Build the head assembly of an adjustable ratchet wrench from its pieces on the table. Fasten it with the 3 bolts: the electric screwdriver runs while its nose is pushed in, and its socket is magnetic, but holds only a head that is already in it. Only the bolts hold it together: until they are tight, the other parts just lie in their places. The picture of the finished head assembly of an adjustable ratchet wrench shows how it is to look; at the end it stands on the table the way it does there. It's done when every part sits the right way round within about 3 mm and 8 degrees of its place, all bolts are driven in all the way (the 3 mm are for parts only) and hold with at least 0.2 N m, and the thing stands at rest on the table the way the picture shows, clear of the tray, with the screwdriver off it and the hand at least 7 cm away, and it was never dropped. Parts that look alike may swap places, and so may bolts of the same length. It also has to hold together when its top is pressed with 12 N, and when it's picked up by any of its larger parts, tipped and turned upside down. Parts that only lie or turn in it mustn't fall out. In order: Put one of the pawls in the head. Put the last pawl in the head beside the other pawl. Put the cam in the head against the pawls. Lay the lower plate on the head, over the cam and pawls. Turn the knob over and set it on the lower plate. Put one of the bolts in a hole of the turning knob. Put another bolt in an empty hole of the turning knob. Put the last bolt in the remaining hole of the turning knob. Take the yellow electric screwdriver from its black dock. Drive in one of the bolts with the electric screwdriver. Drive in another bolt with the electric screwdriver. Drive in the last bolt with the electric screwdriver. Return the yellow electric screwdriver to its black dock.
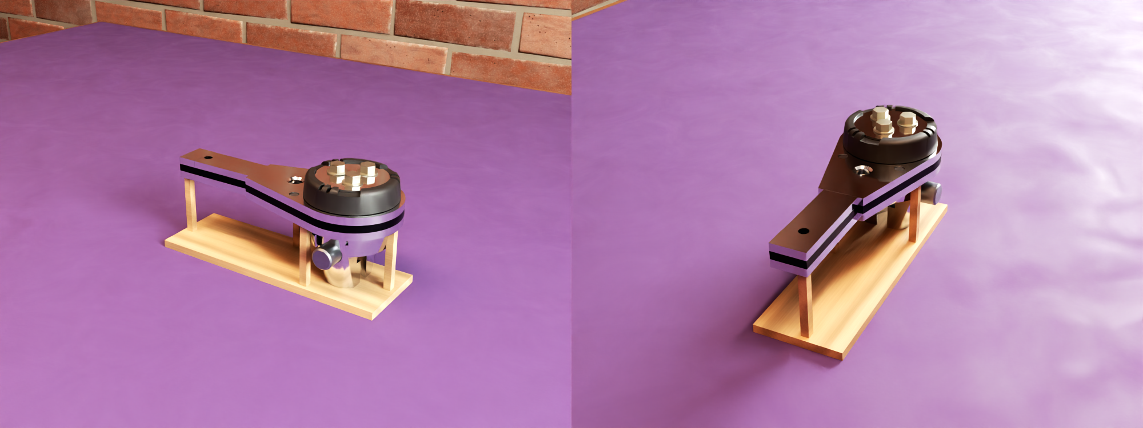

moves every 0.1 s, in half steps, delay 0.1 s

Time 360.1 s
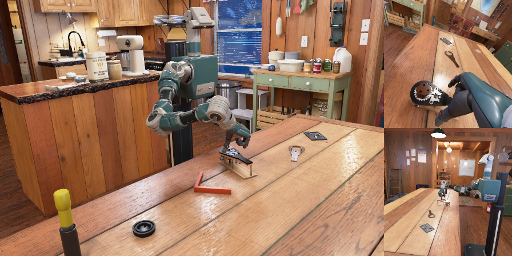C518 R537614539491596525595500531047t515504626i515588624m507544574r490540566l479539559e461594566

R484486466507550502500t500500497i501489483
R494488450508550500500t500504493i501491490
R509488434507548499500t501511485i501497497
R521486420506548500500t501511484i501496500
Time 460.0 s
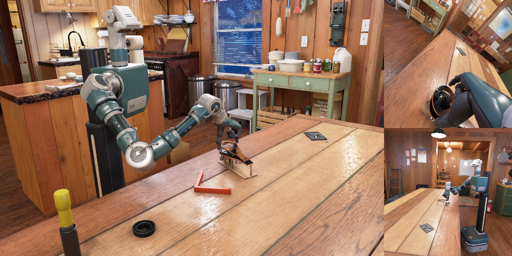C518 R533617557501600506580496560058t515497624i515596625m506543572r490541563l479540557e451608506

R499502501r500500502l500500502
Rr500500502
hold
hold
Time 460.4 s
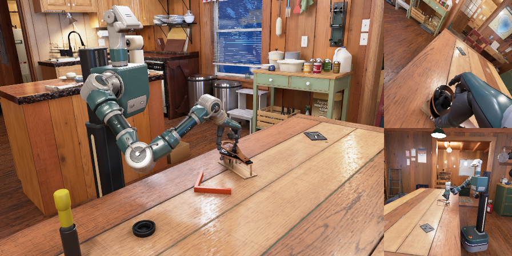C518 R533617557501600506580496560058t515498624i515596625m506544574r490541566l478539559e451608506

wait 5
Rt500504500i500497500
Rt500506500i500494500
R497500503501498501500t500506500
Rt500506500i500495500
Rt500501500i500494500
Ri500499500
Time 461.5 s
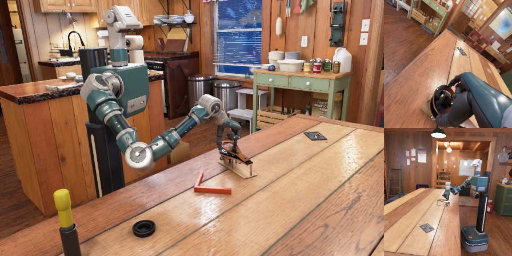C518 R533618557500600506579496561049t515503624i515589625m506544574r490541566l478539559e450608506

Rt500506501i500495501
R499498501t500512501i500492501m500500497r500500497l500500498
Rt500514500i500489500l501500497
Rm500500497
Ri501489500m500500497r500500497l501501498
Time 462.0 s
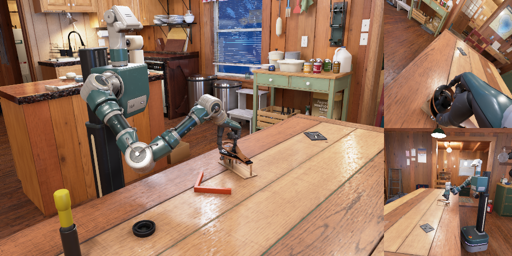C518 R533617557500600506579496561046t515505625i515589626m506544571r490541563l479539557e450608506

Rt501511500m500500497l500500498
Rm500500497r500500497l500500498
Rm500500497r500500497l500500498
Rm500500497l500501498
